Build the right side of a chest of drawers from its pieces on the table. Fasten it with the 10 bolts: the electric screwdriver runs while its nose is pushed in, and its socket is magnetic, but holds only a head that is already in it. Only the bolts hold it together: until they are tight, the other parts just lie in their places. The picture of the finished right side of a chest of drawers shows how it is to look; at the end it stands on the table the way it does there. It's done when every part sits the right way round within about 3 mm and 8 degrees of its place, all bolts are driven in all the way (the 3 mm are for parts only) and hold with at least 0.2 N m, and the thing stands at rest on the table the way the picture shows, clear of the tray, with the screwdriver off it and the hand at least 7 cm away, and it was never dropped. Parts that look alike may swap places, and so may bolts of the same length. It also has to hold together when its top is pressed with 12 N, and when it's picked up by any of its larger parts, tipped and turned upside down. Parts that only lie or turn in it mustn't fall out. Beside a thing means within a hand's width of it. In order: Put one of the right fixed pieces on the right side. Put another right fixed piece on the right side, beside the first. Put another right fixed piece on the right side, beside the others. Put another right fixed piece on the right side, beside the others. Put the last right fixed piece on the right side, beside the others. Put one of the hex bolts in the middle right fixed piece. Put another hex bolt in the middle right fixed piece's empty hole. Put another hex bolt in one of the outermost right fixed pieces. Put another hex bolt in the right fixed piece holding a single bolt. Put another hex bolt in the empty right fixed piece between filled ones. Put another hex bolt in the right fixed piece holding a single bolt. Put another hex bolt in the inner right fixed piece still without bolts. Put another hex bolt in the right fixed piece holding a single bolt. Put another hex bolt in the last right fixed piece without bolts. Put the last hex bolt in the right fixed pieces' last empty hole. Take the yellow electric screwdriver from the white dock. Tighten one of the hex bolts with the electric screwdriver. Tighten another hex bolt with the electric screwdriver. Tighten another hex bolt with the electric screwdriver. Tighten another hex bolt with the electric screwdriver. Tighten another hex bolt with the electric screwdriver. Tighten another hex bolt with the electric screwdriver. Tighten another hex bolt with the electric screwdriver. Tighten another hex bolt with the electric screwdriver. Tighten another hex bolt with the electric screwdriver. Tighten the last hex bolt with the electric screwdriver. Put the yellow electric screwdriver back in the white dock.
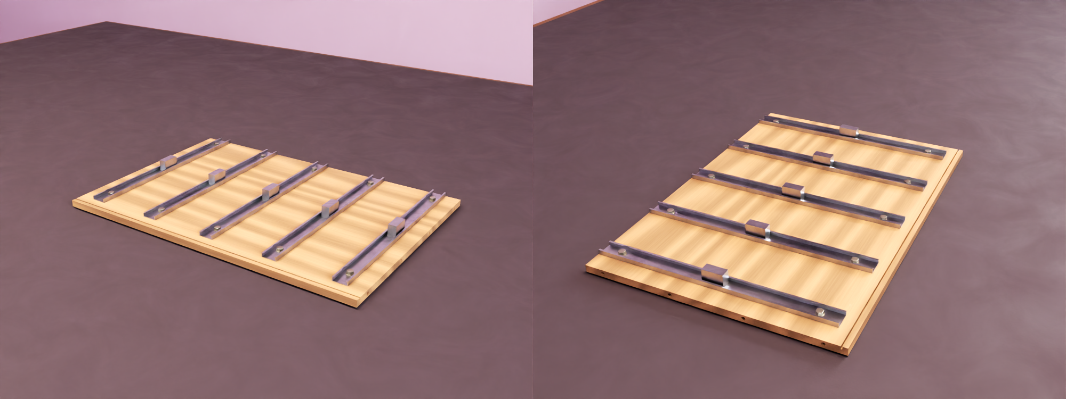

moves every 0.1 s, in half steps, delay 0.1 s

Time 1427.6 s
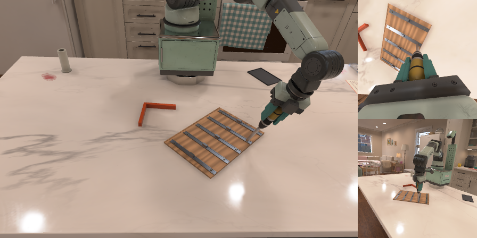C539 R574628410475594524594529485031e555545464

R432470494473500472500
R427480495472500470500
R438488495474500476500
R456494497483500484500
R480498500491500492500
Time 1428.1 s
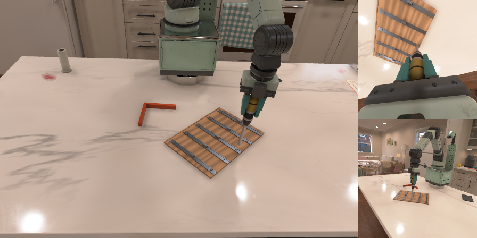C539 R557623409497600500598503481031e540516471

hold
hold
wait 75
R500500500
R498504500
R498508500
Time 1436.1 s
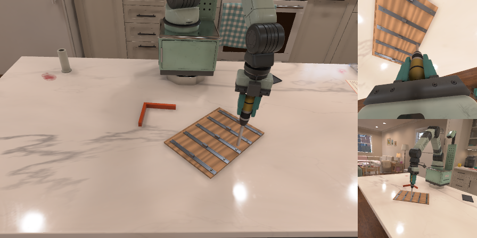C539 R555623409499600498598500481031e537513472

R498512500
R498514502
R498510502
R500506500
hold
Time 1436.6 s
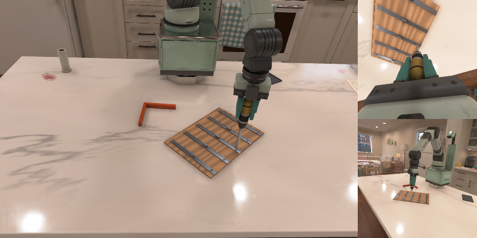C539 R555626409499600498598500481031e537515470

hold
hold
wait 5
R500502500
R500508500
R500510500
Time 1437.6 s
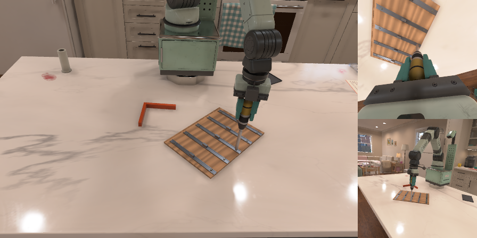C539 R555627409499600498598500481031e538515470

R498510500
R498510502
hold
R500506502
R500508500
